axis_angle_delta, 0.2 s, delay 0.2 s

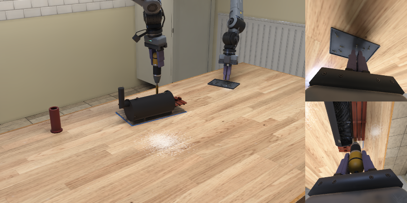R 286 -208 214, 0 12 -99, -100 0 0, 36. L 280 280 38, 12 -21 -97, 89 46 1, 8. Base. Camera 1437 -1178 647, -72 59 -38, 64 77 -1

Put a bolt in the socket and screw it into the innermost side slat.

right position: 0.0 -0.1 0.1; rotation: 0.74 -0.03 -0.67 0.1; gripper: 0.0
left position: 0.0 0.0 -0.5; rotation: -0.41 -0.09 0.91 2.3; gripper: 0.9
base: 0.0 0.0 0.0
